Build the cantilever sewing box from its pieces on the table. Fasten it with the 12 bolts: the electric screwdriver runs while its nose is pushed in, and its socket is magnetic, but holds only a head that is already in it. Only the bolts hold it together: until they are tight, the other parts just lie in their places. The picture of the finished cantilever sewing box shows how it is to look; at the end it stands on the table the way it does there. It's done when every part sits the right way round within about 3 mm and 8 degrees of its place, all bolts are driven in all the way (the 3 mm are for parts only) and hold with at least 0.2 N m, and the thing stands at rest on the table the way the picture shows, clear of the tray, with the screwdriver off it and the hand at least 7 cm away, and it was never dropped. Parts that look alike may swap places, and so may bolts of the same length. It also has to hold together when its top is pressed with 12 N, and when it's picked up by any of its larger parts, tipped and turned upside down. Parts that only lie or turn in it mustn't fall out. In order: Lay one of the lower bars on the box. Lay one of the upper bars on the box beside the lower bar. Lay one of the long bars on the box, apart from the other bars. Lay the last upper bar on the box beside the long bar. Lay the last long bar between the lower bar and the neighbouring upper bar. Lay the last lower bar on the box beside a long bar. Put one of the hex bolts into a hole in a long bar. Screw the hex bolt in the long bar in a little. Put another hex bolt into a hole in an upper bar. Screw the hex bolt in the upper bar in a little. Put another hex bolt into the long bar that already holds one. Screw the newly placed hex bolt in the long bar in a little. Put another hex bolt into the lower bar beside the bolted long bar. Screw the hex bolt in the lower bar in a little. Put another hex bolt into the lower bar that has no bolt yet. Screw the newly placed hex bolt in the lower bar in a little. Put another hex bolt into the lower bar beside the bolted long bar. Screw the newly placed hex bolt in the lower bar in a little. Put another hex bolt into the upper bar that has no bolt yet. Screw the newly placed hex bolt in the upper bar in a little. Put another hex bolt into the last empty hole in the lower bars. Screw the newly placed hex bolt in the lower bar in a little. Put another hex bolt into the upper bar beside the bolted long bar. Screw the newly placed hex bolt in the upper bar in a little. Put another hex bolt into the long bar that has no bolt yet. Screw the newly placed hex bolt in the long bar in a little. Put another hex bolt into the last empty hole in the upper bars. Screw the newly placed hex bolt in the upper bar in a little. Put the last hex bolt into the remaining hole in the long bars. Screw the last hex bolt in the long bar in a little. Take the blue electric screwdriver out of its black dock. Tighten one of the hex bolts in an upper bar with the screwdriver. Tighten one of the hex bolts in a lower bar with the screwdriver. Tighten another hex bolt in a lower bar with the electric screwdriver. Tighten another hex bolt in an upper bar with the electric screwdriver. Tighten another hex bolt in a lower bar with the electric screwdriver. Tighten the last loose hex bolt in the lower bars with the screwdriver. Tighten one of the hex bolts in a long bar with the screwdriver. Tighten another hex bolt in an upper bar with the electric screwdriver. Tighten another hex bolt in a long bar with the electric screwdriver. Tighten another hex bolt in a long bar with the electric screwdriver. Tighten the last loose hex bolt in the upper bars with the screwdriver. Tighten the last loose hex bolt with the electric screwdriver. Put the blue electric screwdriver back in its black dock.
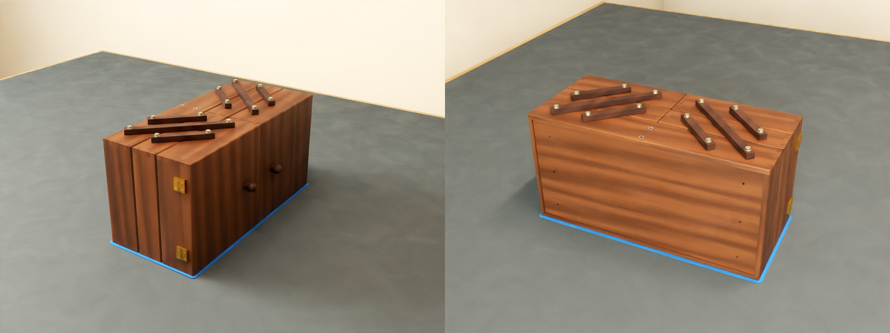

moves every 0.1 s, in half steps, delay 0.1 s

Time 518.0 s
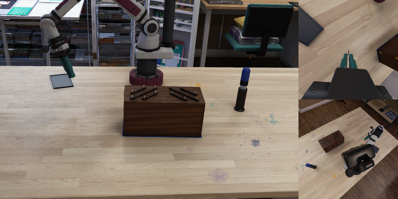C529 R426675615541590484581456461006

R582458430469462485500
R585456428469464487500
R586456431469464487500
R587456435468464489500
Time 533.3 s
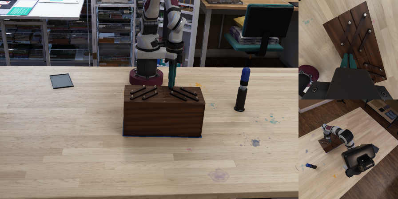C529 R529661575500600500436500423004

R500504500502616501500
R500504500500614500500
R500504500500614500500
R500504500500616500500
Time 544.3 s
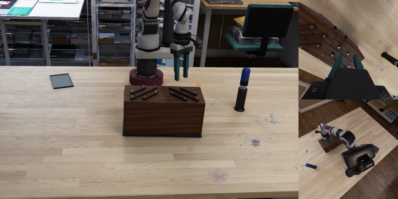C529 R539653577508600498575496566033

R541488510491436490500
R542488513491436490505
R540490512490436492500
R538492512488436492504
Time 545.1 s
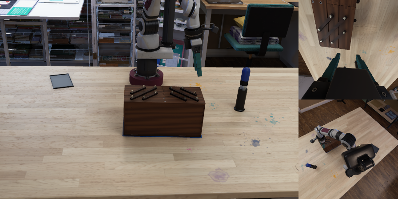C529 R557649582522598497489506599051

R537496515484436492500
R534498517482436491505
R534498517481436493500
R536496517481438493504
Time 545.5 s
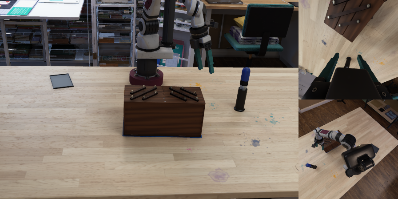C529 R566648586529596497441521578060

R534496517479438493500
R534498517477438492505
R534500517477438492500
R536500519477438492500
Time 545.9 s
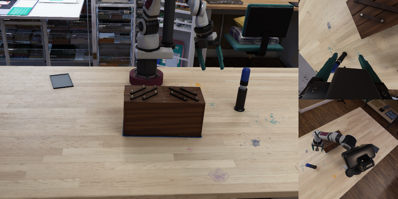C529 R573647590535594497415534540069

R534500518477440492500
R534500518475440493500
R532498518473440492500
R531498520473442492500
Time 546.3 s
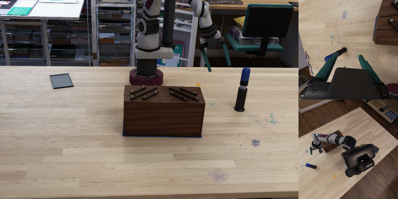C529 R580647594541591497409541492069

R531498520473442492500
R531498520470442494500
R533498520470442494500
R531498522470442494500
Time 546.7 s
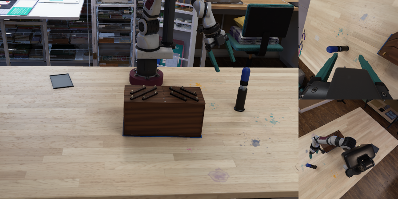C529 R586647598546589497422539452069

R529498521469442493500
R527496520467442492500
R526494522467442492500
R526496522467444492500
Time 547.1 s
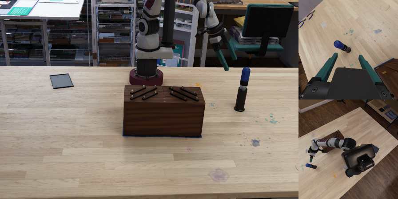C529 R592647602551586498452526416069

R526502522469448493500
R527508520472456494500
R527520514479468494500
R526534509484478496500
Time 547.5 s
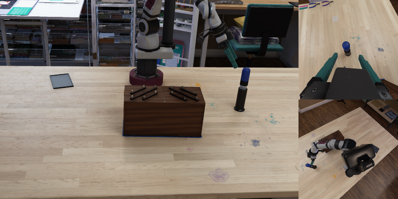C529 R598648607556583499491505400069

R524544504492488499500
R521542501
R513532498
R507520498
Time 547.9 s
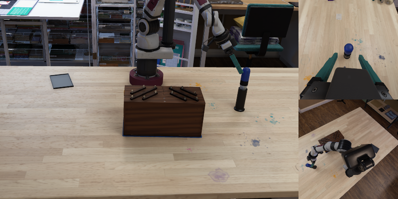C529 R603657608556583499499499400069

hold
R503502499
hold
R500500500
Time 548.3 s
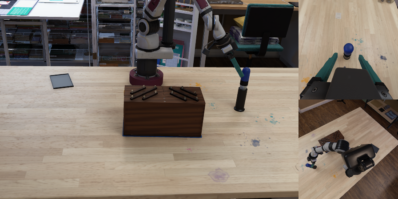C529 R604658608557582499499499400069

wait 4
R500500500500500500488
R504504499
R508510501500500500480
R516520502
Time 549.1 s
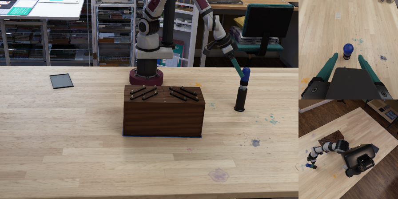C529 R604659608557582499499499400059

R525530501500500500495
R530534500
R528534499
R525534501
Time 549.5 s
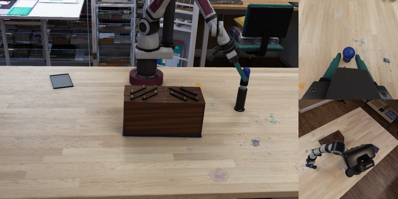C529 R610666608556583499499500400047

R523530500
R517522500
R511514500501500498503
R506508500
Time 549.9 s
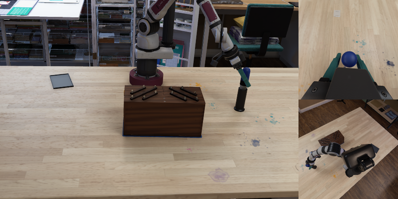C529 R614671608557582499499500400047

hold
R500500500500500500496
R500500500500500500460
R500500500500500500460
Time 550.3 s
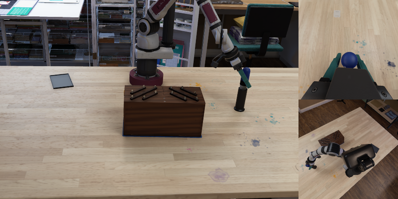C529 R614672608557582499499500400035

R500500500500500500490
R500500500500500500490
R500500500500500500490
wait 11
R500498500
R500492500
R500480500
R500468500
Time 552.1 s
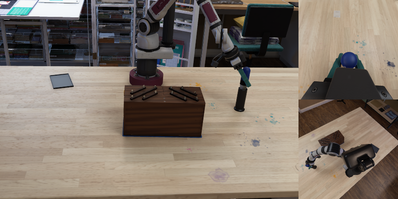C529 R614671608557582499499500400035

R501450503
R501436503
R500424500
R501418496
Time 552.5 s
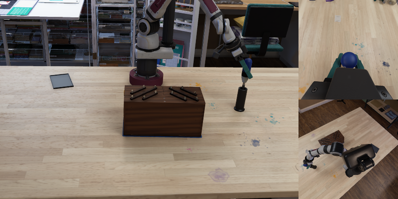C529 R615660608557582499499500400035

R501414498
R501414498
R500424500
R500434500
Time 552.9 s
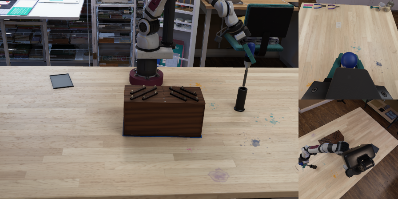C529 R615642608557582499499500400035

R500450500
R501468498
R501482498
hold
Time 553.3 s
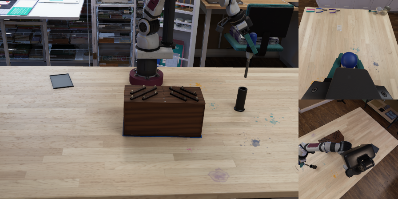C529 R615633608557582499499500400035

hold
hold
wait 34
R498498495
R491496488500502500500
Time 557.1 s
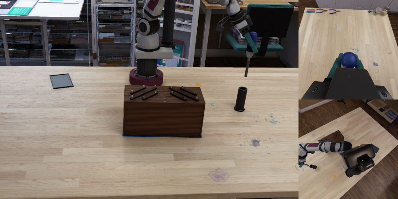C529 R614633607557582499499500400035

R480492474499504502500
R469490461499508502500
R457488448500510500500
R445486440500510500500
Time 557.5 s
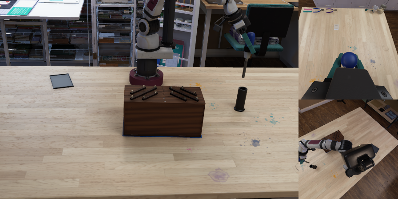C529 R610631601557582497495500400035

R438482435499512502500
R437482437499512502500
R435482438499512502500
R432482440500512500500
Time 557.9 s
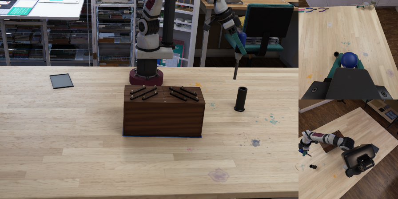C529 R595627586556583492486500401035

R431482443500512500500
R428486447499514502500
R426490450499514502500
R423490453500512500500
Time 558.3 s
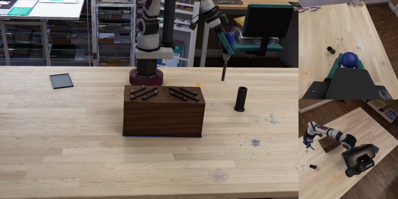C529 R582625576555582488478500402035

R419496454498512499500
R419504458498512499500
R424508464499512502500
R432510471499510502500
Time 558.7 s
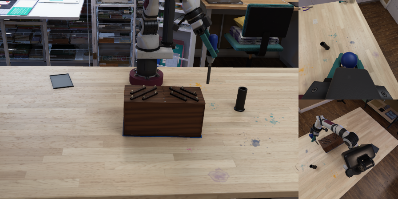C529 R563625566555582482469500405035

R448510479500508500500
R466508488500506500500
R481506493
hold
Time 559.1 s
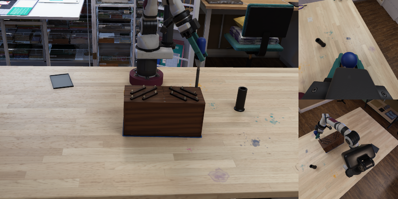C529 R555626563554582480465500406035

hold
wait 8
R500502500
R500506500
R499510502
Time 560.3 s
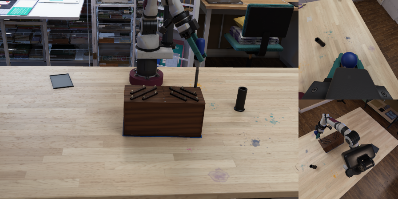C529 R555627563554582480465500406035

R500512500
R500512500
R500510500
R499506502
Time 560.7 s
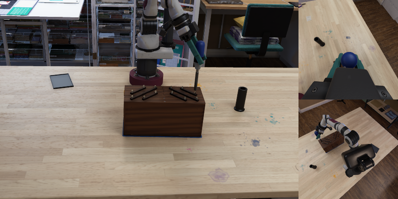C529 R555630563554582480465500406035

hold
R500502500
hold
R500504500
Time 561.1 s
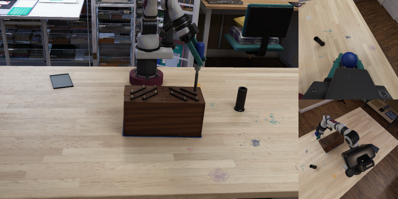C529 R555631563554582480465500406035

hold
R500504500
R500504500
R500502500
